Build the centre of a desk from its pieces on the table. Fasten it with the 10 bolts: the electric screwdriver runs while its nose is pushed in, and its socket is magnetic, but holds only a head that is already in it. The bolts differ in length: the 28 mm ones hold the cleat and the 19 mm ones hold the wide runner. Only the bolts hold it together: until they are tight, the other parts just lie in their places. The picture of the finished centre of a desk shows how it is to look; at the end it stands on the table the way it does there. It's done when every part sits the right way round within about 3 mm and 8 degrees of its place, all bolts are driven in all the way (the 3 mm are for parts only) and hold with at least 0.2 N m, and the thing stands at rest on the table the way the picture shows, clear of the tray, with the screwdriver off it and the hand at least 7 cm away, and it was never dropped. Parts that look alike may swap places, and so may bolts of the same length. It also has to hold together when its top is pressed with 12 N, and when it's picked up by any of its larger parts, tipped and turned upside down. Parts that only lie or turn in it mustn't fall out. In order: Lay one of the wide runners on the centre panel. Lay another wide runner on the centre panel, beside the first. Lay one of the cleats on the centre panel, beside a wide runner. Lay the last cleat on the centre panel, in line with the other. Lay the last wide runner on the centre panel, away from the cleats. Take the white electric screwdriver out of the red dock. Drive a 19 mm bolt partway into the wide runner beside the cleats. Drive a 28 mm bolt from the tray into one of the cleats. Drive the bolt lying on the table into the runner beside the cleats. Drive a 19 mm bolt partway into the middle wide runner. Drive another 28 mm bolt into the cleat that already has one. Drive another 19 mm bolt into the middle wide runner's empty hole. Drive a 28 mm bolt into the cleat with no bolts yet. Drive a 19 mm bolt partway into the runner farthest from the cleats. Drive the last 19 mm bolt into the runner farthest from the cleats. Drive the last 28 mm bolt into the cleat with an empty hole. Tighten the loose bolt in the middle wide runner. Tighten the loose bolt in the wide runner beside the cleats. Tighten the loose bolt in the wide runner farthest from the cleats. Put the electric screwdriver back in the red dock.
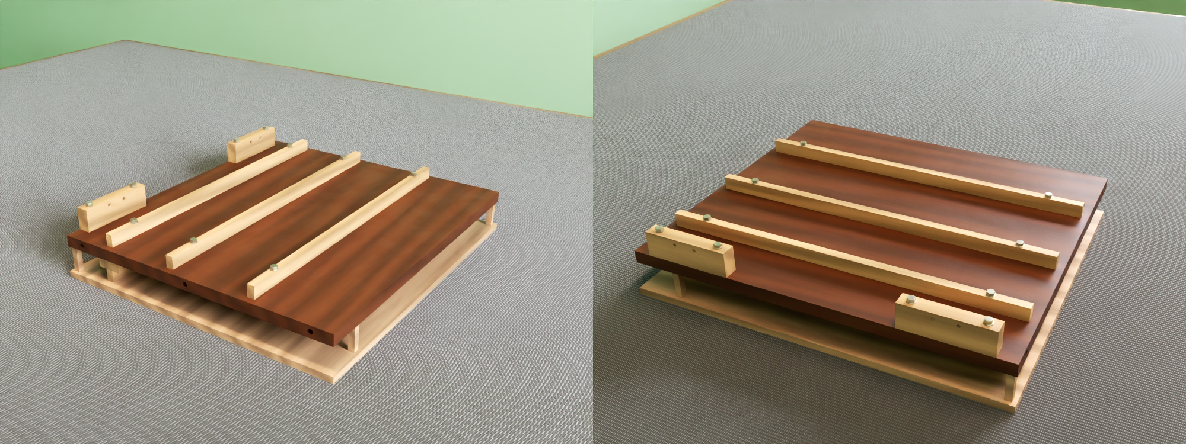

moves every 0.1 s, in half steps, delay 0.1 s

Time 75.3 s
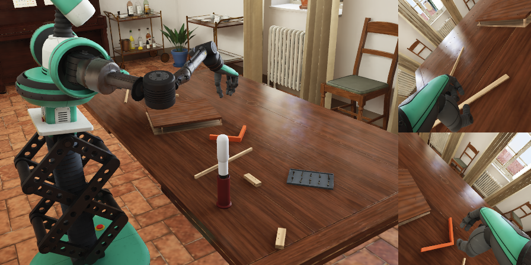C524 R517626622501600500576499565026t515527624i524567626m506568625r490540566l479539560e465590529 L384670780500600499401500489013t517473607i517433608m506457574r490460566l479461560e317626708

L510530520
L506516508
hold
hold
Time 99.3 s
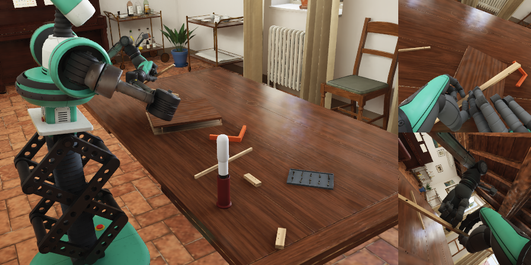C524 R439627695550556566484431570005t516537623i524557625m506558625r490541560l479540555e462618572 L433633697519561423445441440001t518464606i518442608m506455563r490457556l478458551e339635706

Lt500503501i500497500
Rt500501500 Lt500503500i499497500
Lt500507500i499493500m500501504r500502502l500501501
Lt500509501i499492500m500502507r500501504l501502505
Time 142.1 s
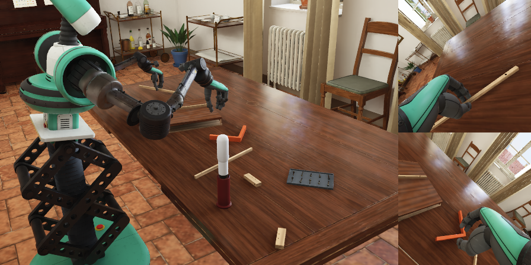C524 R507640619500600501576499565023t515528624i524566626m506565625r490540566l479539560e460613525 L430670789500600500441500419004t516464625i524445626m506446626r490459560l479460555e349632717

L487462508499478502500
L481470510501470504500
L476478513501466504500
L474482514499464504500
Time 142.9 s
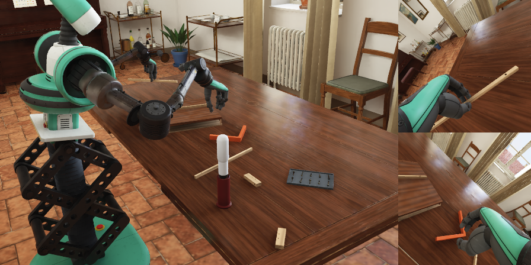C524 R507640619500600501576499565023t515528624i524566626m506565625r490540566l479539560e460613525 L422658793497600498479498402004t516464625i524445626m506446626r490459560l479460555e352629719

L467496522503464499500
L466500524503464497500t501493498
L463502525503466497500
L465500526503470497500
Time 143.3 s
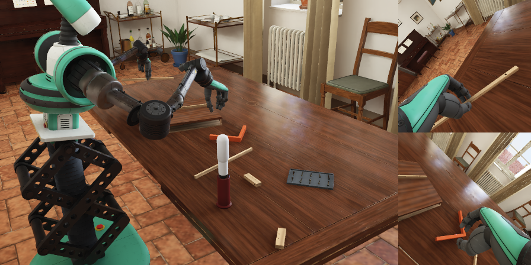C524 R507640619500600501576499565023t515528624i524566626m506565625r490540566l479539560e460613525 L415657797498600498506499400003t516464625i524445626m506446626r490459560l479460555e353628720

L471498522503476499500
L482500515501482498500
L491500507501490498500
L495500502
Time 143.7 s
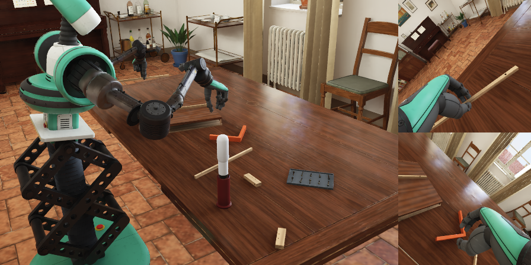C524 R507640619500600501576499565023t515528624i524566626m506565625r490540566l479539560e460613525 L409658802500600499525499403003t516464625i524445626m506446626r490459560l479460555e354627720

hold
hold
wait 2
R500492500 L499492502
R498478499e492506510 L499476502e517490489
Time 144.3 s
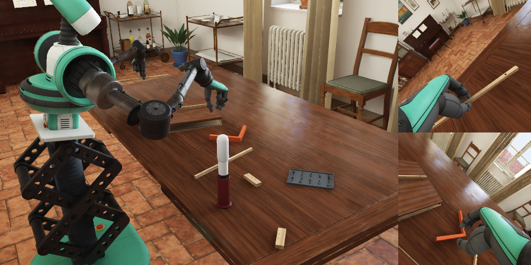C524 R507640619500600501576499565023t515528624i524566626m506565625r490540566l479539560e460613525 L408658802500600500526500403003t516464625i524445626m506446626r490459560l479460555e354627720

R498464499501500498500e486504516 L497464501e527480478
R499464497e483498517 L498464499e528474474
R499482497e487504519 L499482497e528484476
R500498500499500502500e490514516 L501498498
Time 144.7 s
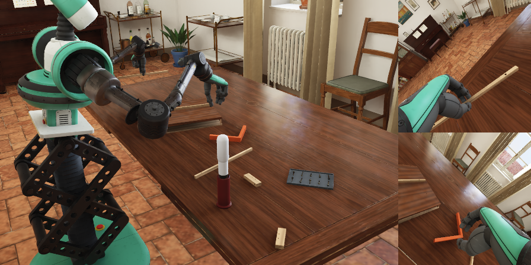C524 R507634619501600502576498565023t515528624i524566626m506565625r490540566l479539560e457613528 L408651803501600500526500403003t516464625i524445626m506446626r490459560l479460555e358623717

Le512506491
R501504503
R502498501
hold
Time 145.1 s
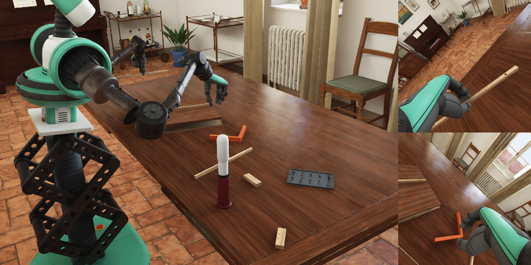C524 R507634619500600501576499565023t515528624i524566626m506565625r490540566l479539560e456615530 L408652802500600500526500403003t516464625i524445626m506446626r490459560l479460555e361624714

hold
hold
B500497500
B500491500
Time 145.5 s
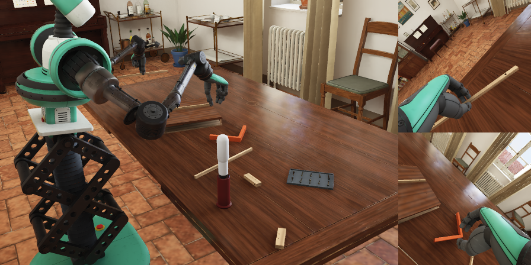C524 R507634619500600501576499565023t515528624i524566626m506565625r490540566l479539560e456615530 L408651802500600500526500403003t516464625i524445626m506446626r490459560l479460555e361623714

B500483500
B500474500
B500466500
B500459500
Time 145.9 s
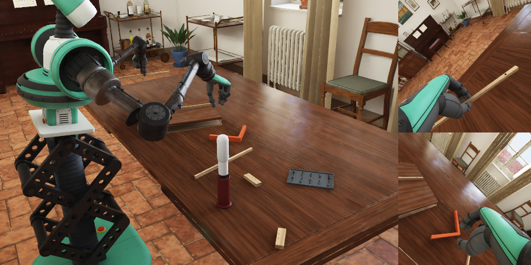C524 R510633614500600501576499565023t515528624i524566626m506565625r490540566l479539560e460615524 L411652797501600500526499403003t516464625i524445626m506446626r490459560l479460555e364623709

B500453500
B500447501
B500442501
B501438500
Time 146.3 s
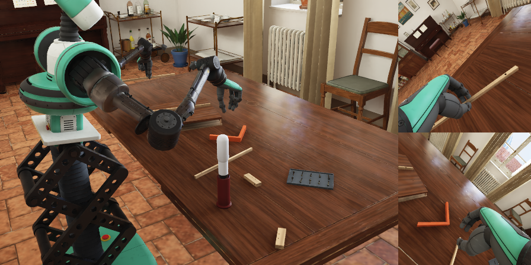C524 R520634597500600501576499565023t515528624i524566626m506565625r490540566l479539560e469615507 L421651780500600500526500403003t516464625i524445626m506446626r490459560l479460555e374623692

B501435500
R501500498 B500434500
B500434500
B500434500
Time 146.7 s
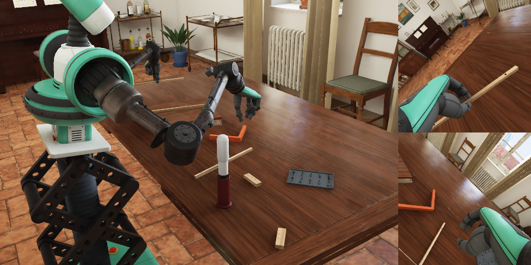C524 R534634574500600501576499565023t515528624i524566626m506565625r490540566l479539560e483615484 L435651757500600500526500403003t516464625i524445626m506446626r490459560l479460555e388623669

B500435501
B500439500
B500443500
B500448500
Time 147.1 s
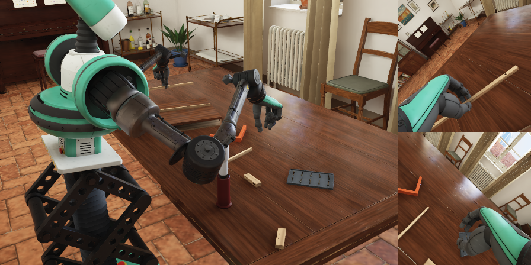C524 R548634550500600502576499565023t515528624i524566626m506565625r490540566l479539560e497615461 L449651733500600500526500403003t516464625i524445626m506446626r490459560l479460555e401623645

B500453501
B500460500
B500468500
B501476500
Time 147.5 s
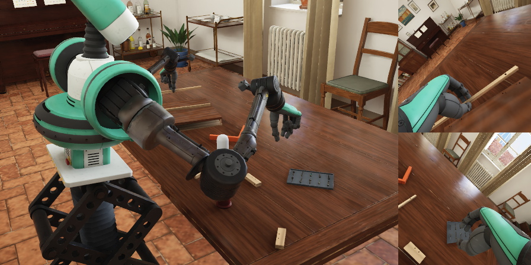C524 R558634533500600502576499565023t515528624i524566626m506565625r490540566l479539560e507615443 L459651716500600500526500403003t516464625i524445626m506446626r490459560l479460555e412624628

B500484500
Lt500494498 B500492500
hold
hold
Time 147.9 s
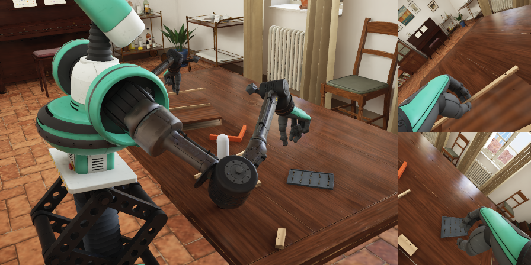C524 R562634526500600502576499565023t515528624i524566626m506565625r490540566l479539560e511615437 L463651709500600500526500403003t516464625i524445626m506446626r490459560l479460555e415624621

hold
hold
hold
hold
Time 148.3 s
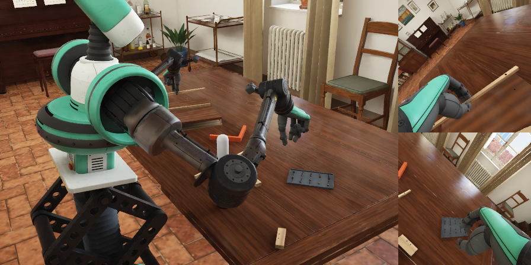C524 R562634527500600501576499565023t515528624i524566626m506565625r490540566l479539560e511615437 L462651710500600500526500403003t515464625i524445626m506446626r490459560l479460555e415623622

hold
hold
L500500500
hold
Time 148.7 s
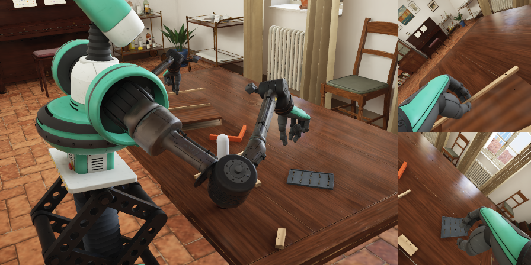C524 R562634527500600501576499565023t515528624i524566626m506565625r490540566l479539560e511615437 L462651710500600500526500403003t515464625i524445626m506446626r490459560l479460555e415623622

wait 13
Lt501494498
hold
hold
hold
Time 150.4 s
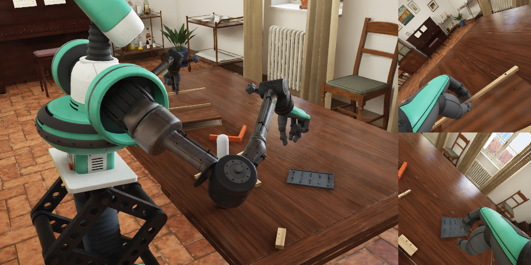C524 R562634527500600501576499565023t515528624i524566626m506565625r490540566l479539560e511615437 L462651710500600500526500403003t516464624i524445626m506446626r490459560l479460555e415623622

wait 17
L499502496502500501500
L501508490504502501500
L505518485504502501500
L506526483504502501500
